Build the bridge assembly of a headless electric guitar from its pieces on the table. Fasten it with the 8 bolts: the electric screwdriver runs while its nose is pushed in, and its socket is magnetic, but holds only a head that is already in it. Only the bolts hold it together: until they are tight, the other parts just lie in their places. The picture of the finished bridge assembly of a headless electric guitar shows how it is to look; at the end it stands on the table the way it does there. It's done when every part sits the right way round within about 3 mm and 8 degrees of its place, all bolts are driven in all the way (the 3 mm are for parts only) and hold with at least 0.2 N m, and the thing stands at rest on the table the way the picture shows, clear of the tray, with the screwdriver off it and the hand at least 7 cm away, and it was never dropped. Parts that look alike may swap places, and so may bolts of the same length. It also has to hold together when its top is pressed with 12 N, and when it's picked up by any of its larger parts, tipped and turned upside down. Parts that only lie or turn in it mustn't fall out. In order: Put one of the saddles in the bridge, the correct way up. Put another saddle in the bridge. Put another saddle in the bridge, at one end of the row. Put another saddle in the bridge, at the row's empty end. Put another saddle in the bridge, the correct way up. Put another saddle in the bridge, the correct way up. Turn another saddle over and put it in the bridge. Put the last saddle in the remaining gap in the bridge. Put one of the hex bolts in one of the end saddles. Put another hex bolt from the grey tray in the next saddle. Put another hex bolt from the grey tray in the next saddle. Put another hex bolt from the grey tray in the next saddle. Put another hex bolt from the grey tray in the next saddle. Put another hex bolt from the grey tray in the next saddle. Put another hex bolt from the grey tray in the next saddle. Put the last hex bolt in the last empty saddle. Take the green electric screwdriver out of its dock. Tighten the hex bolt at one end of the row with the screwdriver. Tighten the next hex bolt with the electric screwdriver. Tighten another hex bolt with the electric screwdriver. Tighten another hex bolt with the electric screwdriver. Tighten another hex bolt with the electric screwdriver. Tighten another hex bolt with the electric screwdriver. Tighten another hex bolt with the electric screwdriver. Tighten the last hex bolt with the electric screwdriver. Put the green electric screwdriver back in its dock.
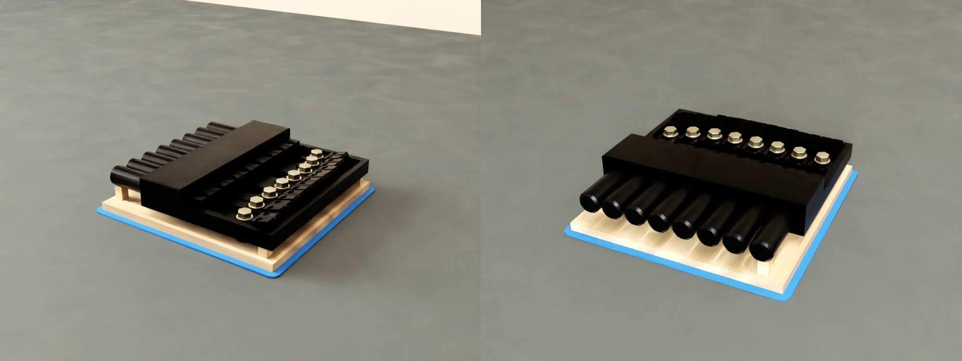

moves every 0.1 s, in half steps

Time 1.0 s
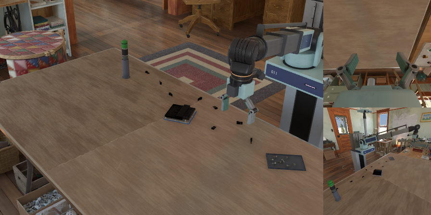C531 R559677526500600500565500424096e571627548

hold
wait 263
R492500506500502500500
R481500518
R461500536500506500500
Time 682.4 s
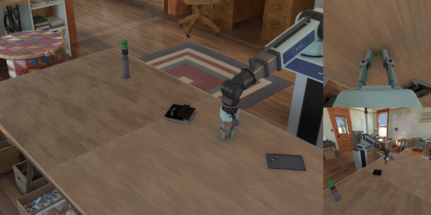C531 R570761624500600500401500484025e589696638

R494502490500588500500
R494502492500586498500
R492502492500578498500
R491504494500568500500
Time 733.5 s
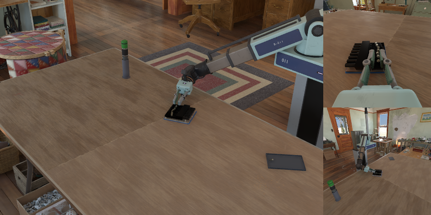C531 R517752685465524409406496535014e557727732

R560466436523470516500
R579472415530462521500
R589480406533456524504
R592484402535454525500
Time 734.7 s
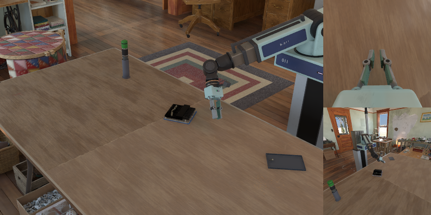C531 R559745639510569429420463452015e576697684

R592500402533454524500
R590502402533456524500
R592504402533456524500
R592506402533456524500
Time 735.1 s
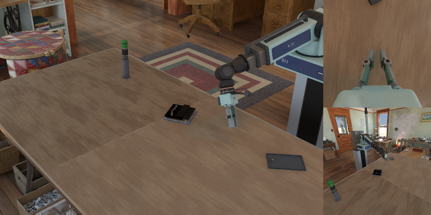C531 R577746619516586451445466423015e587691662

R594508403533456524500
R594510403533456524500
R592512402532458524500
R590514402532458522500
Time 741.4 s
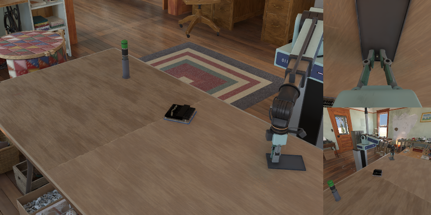C531 R613761581501600501498501400015e623696602

R500506500
R500504500
R500502500500500500493
hold
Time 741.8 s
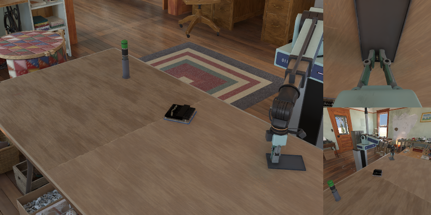C531 R613761581501600500498500400008e623697602

hold
hold
hold
R500500500500500500497
hold
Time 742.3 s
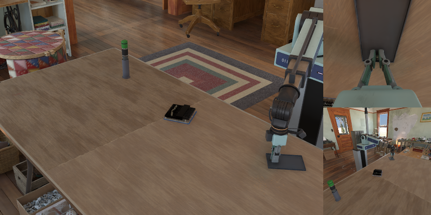C531 R613761581500600501498501400008e623697602

hold
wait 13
R500488500
R498474502
R484458517495508497500
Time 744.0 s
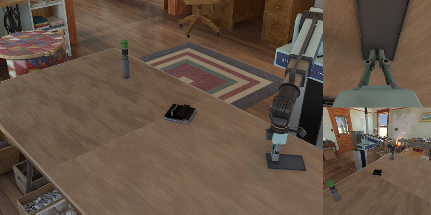C531 R612758581501600500498500400008e623695603

R464452539486516491500
R443454563478526487500
R426460580471534483500
R418468590470538481500
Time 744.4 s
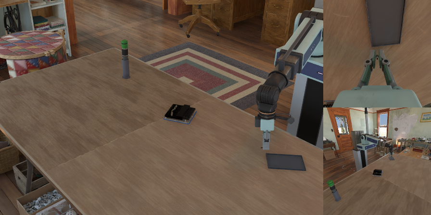C531 R603751592508599487482488402008e614689616

R415474593468540480500
R413478595468540480500
R413482595468540480500
R412486597466540480500
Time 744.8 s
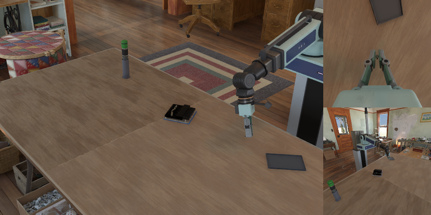C531 R588747608514593465457474413008e600688640

R414488597466540480500
R414490597468540480500
R412490597468540480500
R412492597468540480500
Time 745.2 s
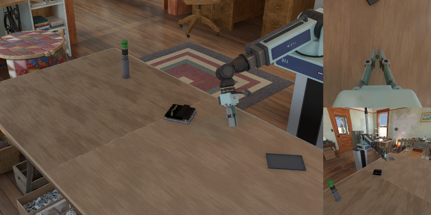C531 R573745625514582444435465432008e588691663

R412494597468542480500
R414496599468542480500
R414498599468542480500
R412500599468540480500
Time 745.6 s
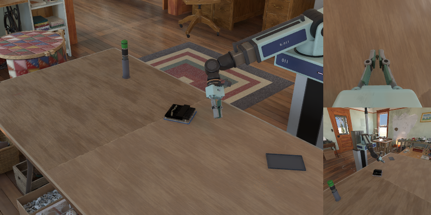C531 R560745640508569429419463455008e579697685

R412502597466540480500
R412504599466540480500
R414504599466542480500
R414504599466542478500
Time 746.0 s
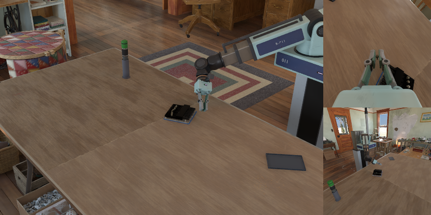C531 R544745659495551414406469487008e570705705

R412506599466542478500
R410508598466542478500
R412512599468542480500
R417514596468540480500
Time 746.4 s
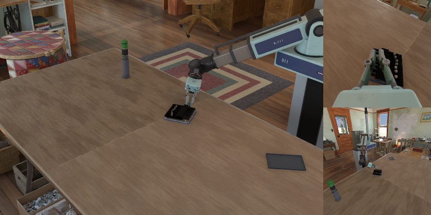C531 R528747676478535409403481516008e563715722

R422518591470536481500
R436522576475530484500
R450526556480524487500
R470528534489516493500
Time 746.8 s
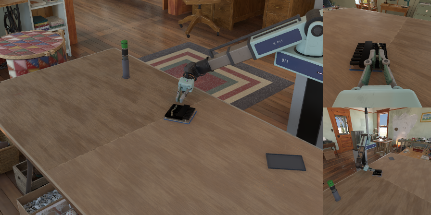C531 R518750688466524409406494534008e559724734

R484528517495508497500
R493520505
R498512500
hold
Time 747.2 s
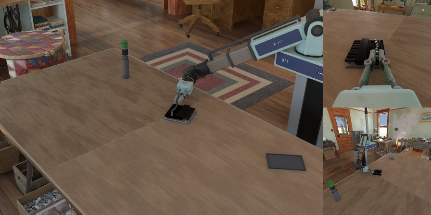C531 R517754689464523410407495536008e558729735

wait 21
R500502502
R498504502498498500500
R498506502
R498506500
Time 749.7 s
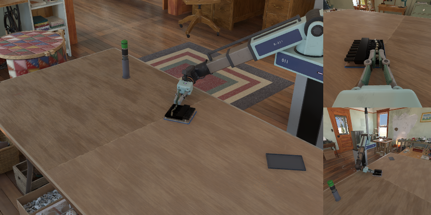C531 R516754689464522409407495536008e558729735

hold
R500504500
hold
R500504500
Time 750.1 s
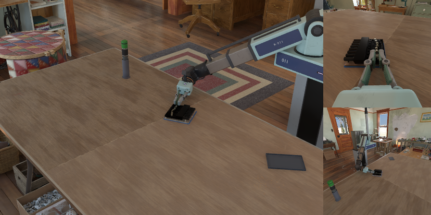C531 R516755689464522409407495535008e557730735

hold
R500502500
hold
hold
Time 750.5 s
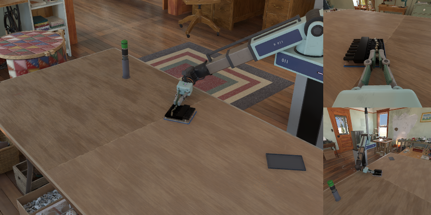C531 R516755689465522409407495535008e557731735

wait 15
R500500500500500500505
hold
hold
hold
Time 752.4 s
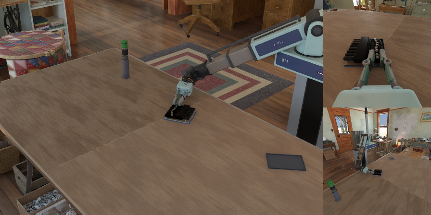C531 R516755689465522409407495535013e557731735

hold
hold
hold
hold
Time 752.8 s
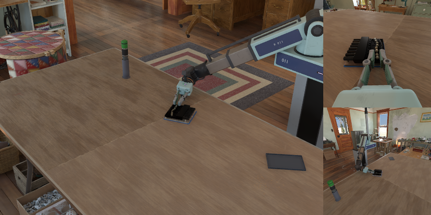C531 R516755689465522409407495535013e557731735

hold
hold
hold
hold
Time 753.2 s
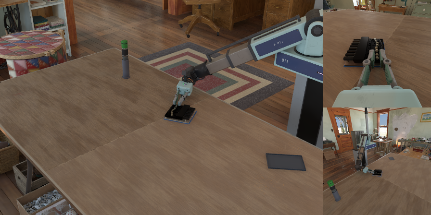C531 R516755689465522409407495535013e557731735

hold
hold
hold
hold
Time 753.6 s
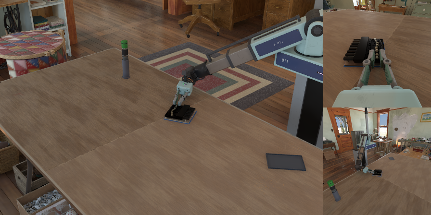C531 R516755689465522409407495535013e557731735

hold
hold
hold
hold
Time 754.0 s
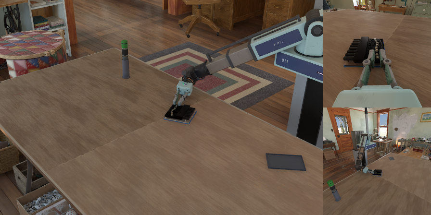C531 R516755689465522409407495535013e557731735

hold
hold
hold
hold
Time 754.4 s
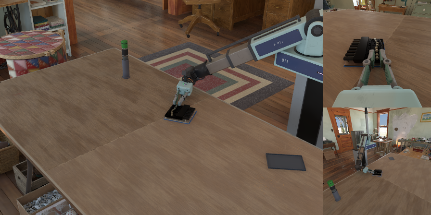C531 R516755689465522409407495535013e557731735

hold
hold
hold
hold
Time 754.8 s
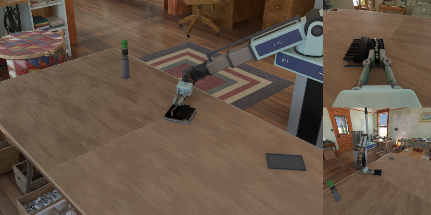C531 R516755689465522409407495535013e557731735

hold
hold
hold
hold
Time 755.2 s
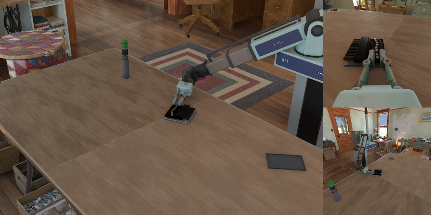C531 R516755689465522409407495535013e557731735

hold
hold
hold
hold
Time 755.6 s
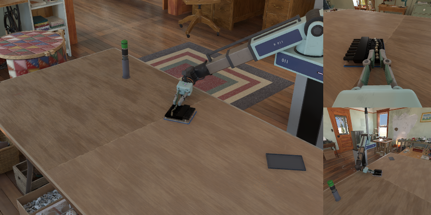C531 R516755689465522409407495535013e557731735

hold
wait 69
R500494500
R500478500
R492456506502500498500
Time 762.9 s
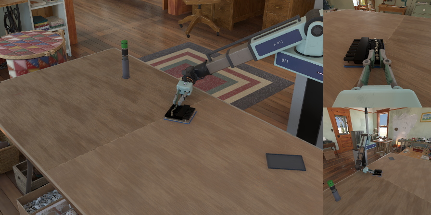C531 R516754689464522409407495535013e557730735

R482430516507500497500
R464414533513500495500
R445408551520500492500
R431414566525500489540
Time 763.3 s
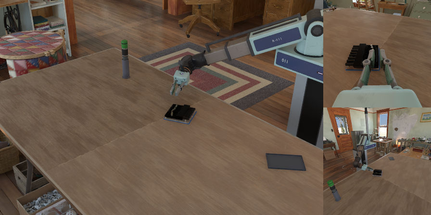C531 R511741694465529411406495535013e553715739

R423420577529500488540
R417428584532502487540
R416432590534502487525
R417438592536502488500
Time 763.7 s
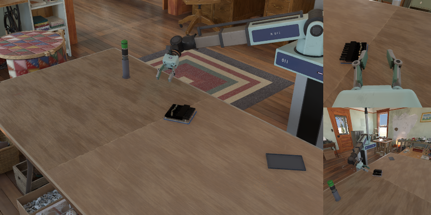C531 R498728708468547418406496534054e539696747

R417442594536500486500
R419446596536500486500
R418448598538500486500
R418450600538500486500
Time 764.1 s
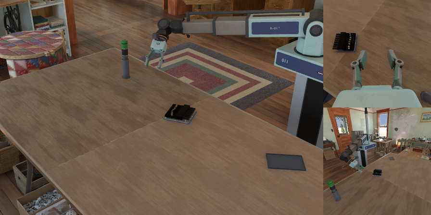C531 R484719724473566430406497533057e523678756

R419452603540502485500
R421454605540502485500
R422456607543502483500
R422456609543500483500
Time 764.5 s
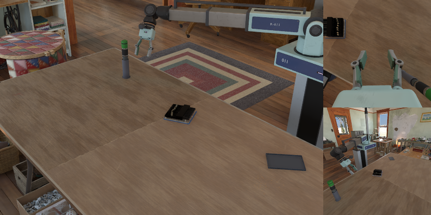C531 R470711742480583448406498533056e505663763

R422458609543500483500
R424462610543500483500
R426466610545500484500
R428472609545500482500
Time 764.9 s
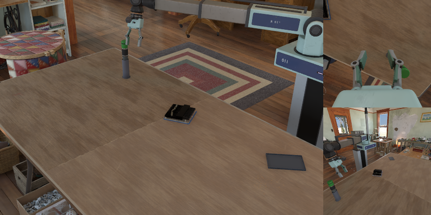C531 R457704761489595471406499533056e487651770

R431478605545500484500
R439490595540500485500
R452510577534500487500
R468526552525500491500
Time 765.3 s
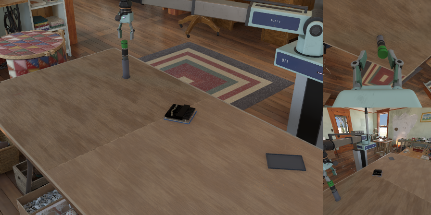C531 R446702778498600494406500533056e471646773

R482534527
R494530509
R500520502
hold
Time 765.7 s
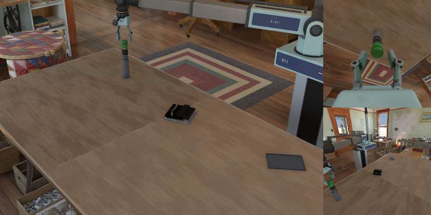C531 R444707781500600500405500533056e468651773

R500502500
hold
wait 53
R500504500
R500514500
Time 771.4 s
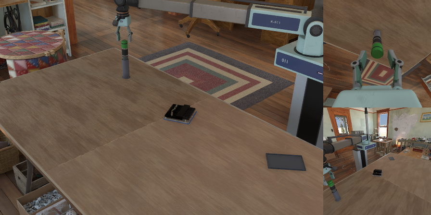C531 R444707781500600500405500533056e468651773

R500524500
R500534500
R500538500
R500540500
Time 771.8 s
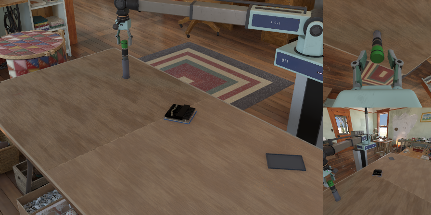C531 R444713781500600500405500533056e468656773

R500536502
R500526502
R500514502
R500506500
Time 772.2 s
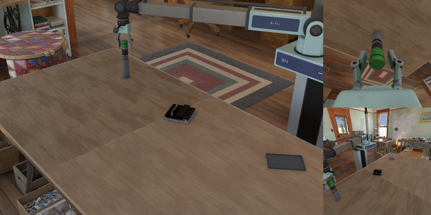C531 R444717781500600500405500533057e468660774

hold
R500502500502500500464
hold
hold
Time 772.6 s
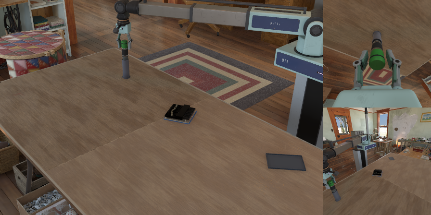C531 R444717781500600500405500533049e468660773

hold
hold
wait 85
R500494500
R500480500
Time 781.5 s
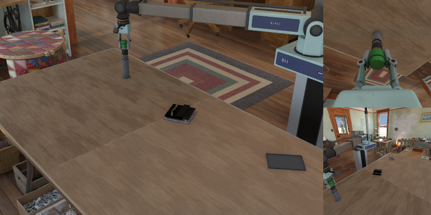C531 R444717781500600501405500533035e468660773

R500456500
R500424500
R500400500
R500388500
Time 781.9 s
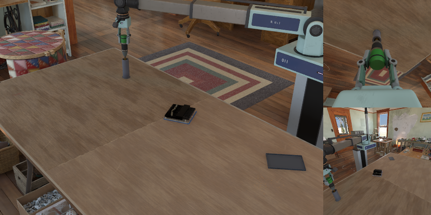C531 R444707781500600501405500533035e468651773

R503386497
R509392488
R523408470
R546438441
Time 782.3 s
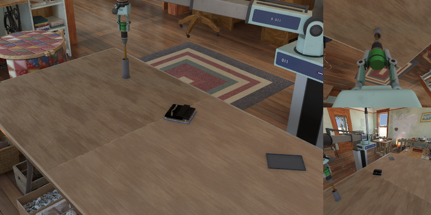C531 R445689780500600501405500533035e469635772

R569466415
R580488399
R584496394
R584504394
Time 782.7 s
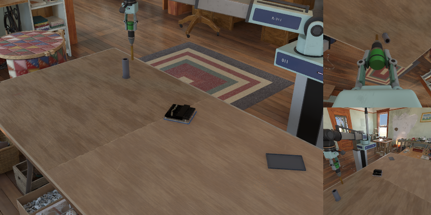C531 R458685764499600501406499533035e482632757

R583508396498500498500
R584510394
R584512394
R584512394
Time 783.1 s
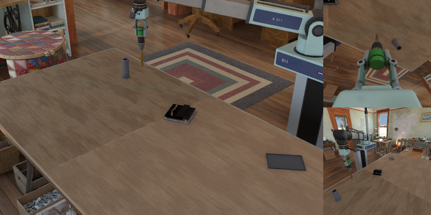C531 R472687746500600500406500533035e496634741

R583514396
R583516396
R583520396
R583522396
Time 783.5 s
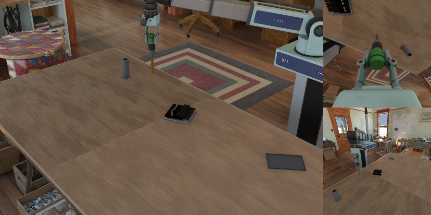C531 R486690728500600500405500533035e510637725

R581524395
R581524395
R581528395
R581532397
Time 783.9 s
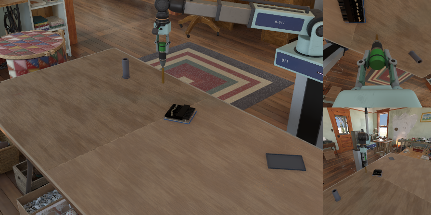C531 R500694710500600501406500533035e524641709

R578538399
R573542406
R561544420500500500500
R544546440
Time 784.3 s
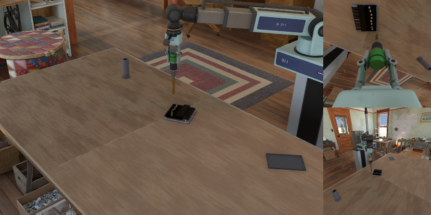C531 R512702694500600501405500533035e537647695

R529544462
R515538481
R506528491
R502514498
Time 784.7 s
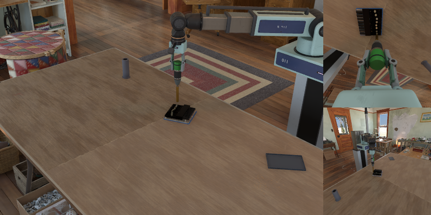C531 R516708689500600501405500533035e541653691

hold
hold
hold
R500498500
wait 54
R500500498
R499502494502500502500
